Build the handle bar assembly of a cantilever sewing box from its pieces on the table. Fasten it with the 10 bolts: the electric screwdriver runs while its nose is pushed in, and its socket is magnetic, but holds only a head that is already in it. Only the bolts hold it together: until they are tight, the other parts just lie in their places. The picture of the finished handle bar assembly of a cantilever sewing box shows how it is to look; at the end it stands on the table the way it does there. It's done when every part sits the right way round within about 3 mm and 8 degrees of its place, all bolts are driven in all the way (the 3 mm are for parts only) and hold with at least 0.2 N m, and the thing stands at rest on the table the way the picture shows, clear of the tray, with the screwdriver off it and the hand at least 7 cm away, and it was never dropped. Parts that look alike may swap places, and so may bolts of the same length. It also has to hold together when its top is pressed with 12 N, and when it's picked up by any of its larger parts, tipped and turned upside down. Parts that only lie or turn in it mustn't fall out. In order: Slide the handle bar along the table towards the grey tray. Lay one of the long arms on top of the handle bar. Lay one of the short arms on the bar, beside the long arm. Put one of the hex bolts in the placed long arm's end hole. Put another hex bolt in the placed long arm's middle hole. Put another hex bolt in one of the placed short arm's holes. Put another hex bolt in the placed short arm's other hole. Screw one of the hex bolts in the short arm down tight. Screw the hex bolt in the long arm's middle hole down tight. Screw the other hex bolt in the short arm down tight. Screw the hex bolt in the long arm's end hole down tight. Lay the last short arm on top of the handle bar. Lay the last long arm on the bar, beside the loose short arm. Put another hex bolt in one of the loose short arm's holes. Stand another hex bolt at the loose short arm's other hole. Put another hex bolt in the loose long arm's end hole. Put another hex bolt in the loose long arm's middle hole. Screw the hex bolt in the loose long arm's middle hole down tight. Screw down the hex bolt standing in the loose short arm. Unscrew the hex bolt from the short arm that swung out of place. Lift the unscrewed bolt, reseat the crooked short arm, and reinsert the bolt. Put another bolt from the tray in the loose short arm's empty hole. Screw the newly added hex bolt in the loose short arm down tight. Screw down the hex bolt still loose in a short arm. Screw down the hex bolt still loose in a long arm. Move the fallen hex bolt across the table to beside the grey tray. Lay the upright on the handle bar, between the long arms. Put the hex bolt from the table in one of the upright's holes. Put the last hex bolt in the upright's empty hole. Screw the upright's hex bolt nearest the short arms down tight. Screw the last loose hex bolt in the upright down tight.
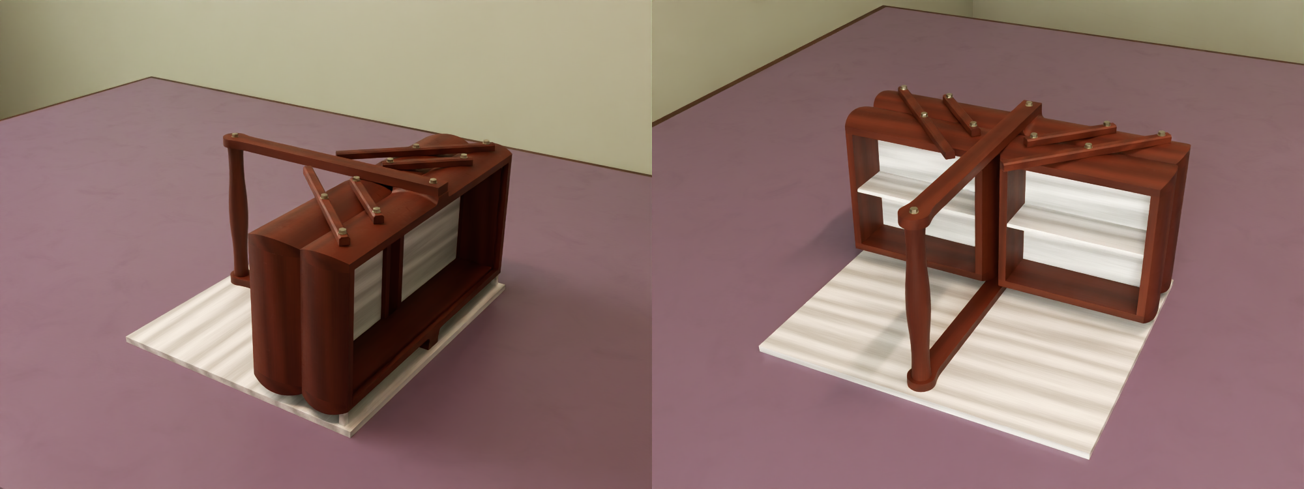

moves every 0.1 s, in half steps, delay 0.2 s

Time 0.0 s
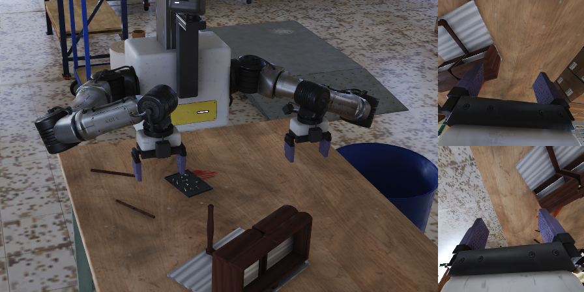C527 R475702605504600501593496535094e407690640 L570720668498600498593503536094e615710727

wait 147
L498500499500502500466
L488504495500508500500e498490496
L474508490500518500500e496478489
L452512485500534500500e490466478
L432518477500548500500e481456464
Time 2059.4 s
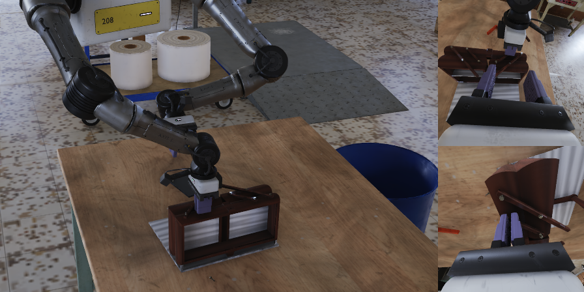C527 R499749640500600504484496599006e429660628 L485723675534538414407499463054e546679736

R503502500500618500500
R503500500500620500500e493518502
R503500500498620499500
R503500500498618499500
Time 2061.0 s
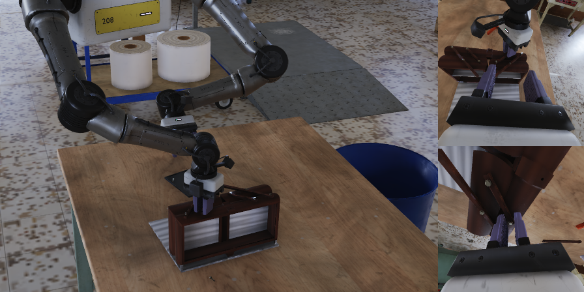C527 R500748637504600499599496484010e424668631 L485723676534538414407499463054e546679736

R501498498500380500500
R500498500502382501500e511478494
R499500502502382501500
R500500500500380500500
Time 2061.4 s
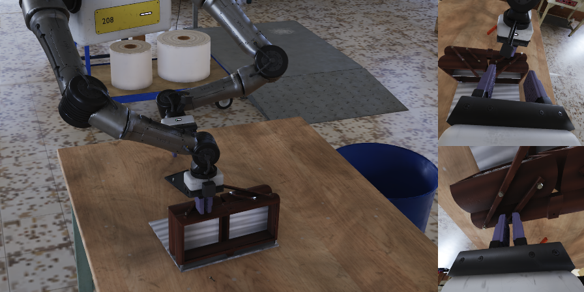C527 R500748639504600503574496567010e426664629 L485723676534538414407499463054e545679736

R500500500500380500500e511482494
R500500500500380500500
R501498498500380500500
R500500500500382500500e511482499
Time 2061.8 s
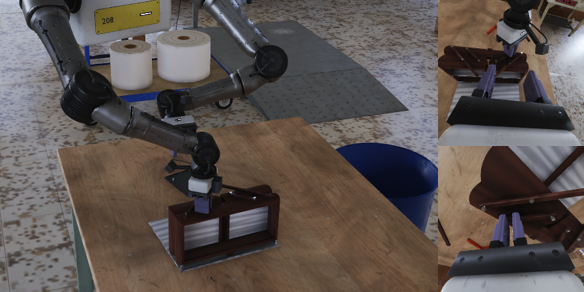C527 R499748640501600504494496600010e428660628 L485723675534538414407499463054e546679736

R500500500500382500500
R500500500500380500500
R500502500500380500500e510488498
R500500500500382500500
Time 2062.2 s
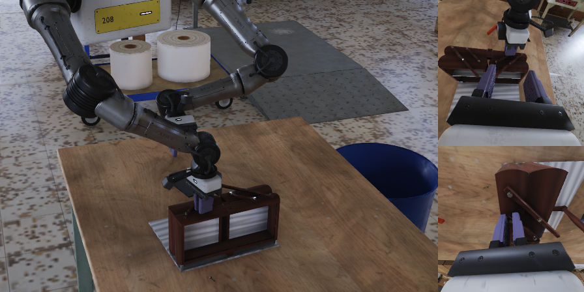C527 R498748640497600503418496557010e430657628 L485723676534538414407499463054e545679736

R500498500500382500500
R499500502500380500500e508486499
R500500500500380500500
R501498498500380500500
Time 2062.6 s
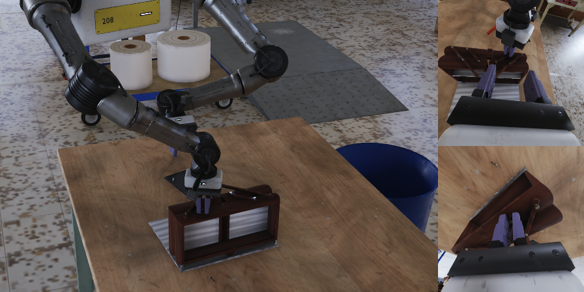C527 R496748639496600500402496483010e432654628 L485723675534538414407499463054e545679736

R498502499500380500500e506492500
R499504502500380500490
R500502500500382500500
R500500500500388500500e506490500
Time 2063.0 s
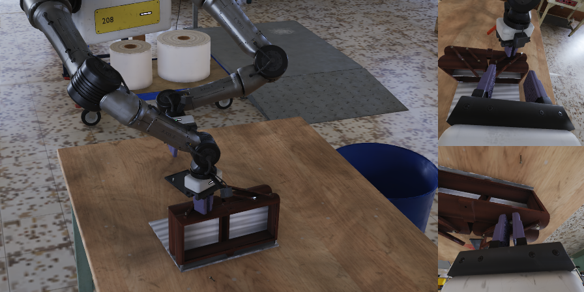C527 R497749637498600497462496407009e433653628 L485723676534538414407499463054e545679736

R502498501500426500500
R502500501500470500500
hold
hold
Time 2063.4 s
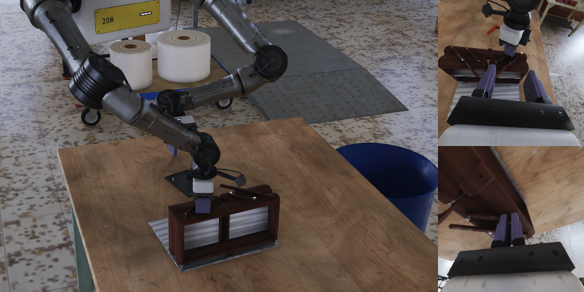C527 R497749637499600496506496400006e434652628 L485723675534538414407499463054e545679736

hold
hold
hold
hold
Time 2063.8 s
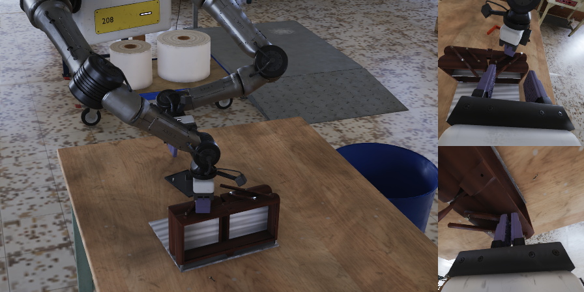C527 R497749637499600496506496400006e434652628 L485723675534538414407499463054e545679736

hold
hold
hold
R502500501501520498500
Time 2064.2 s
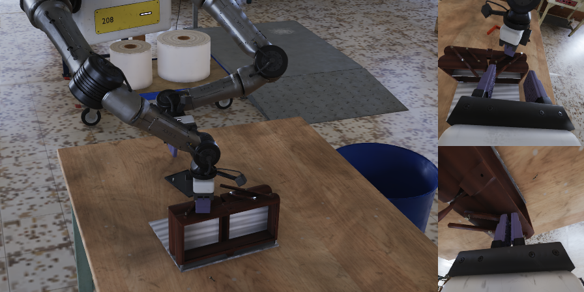C527 R497749637499600496506496400006e434652628 L485723675534538414407499463054e545679736

R502500501501566498500
R502500501500602500500e496506499
R502500501500616500500
R502500501500620500500e494506500
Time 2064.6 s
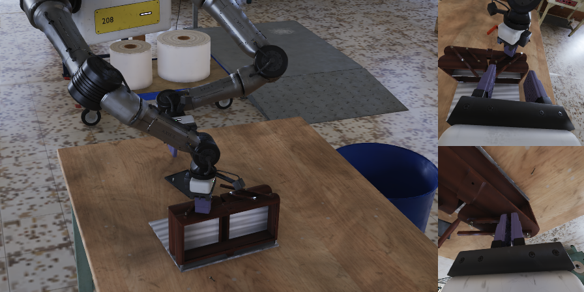C527 R497749637498600496464496407006e433653628 L485723675534538414407499463054e546679736

R500500500500620500500
R500500500500620500500
R500500500501620498500e493508499
R500500500500620500500
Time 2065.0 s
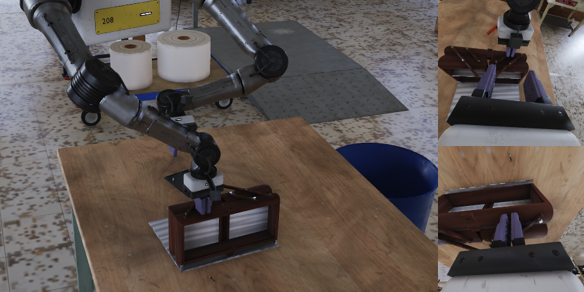C527 R497749639496600500402496481006e432655628 L485723676534538414407499463054e546679736

R500500500500620500500
R500500500500618500500e493510502
R500500500500618500500
R500500500500620500500
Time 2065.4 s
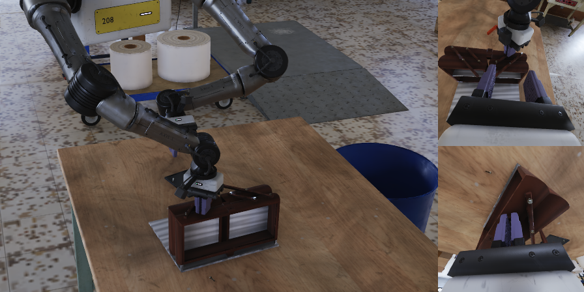C527 R498749640497600503417496556006e430657628 L485723676534538414407499463054e545679736

R500500500500620500500e492512501
R500500500500620500500
R499500502500620500500
R499500502500620500500e490514502
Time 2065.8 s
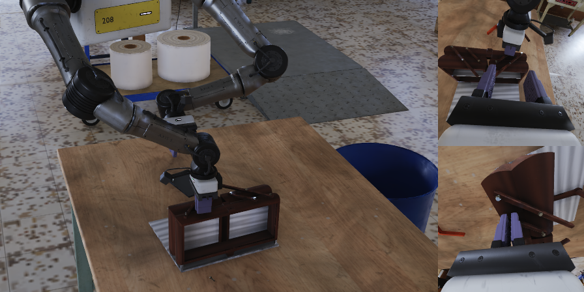C527 R499749640501600504492496600006e429660628 L485723675534538414407499463054e545679736

R500500500501618498500
R500500500500618500500
R500502500500618500500e492516506
R500502500501620498500
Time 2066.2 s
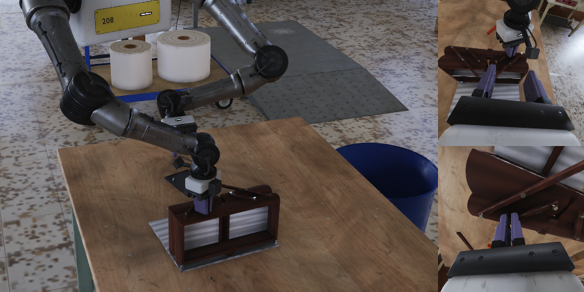C527 R500749639504600502573496568006e426664629 L485723676534538414407499463054e546679736

R502502501501620498500e491518508
R502502501500620500500
R502502501500620500500
R502502501500618500500e491520508
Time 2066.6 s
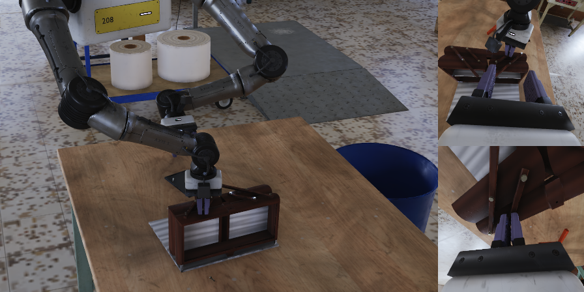C527 R500749637504600498597496474006e424667631 L485723675534538414407499463054e545679736

R502502501500620500500
R502502501498582499514
R502500501501490498504e500496497
R502500501501414498500
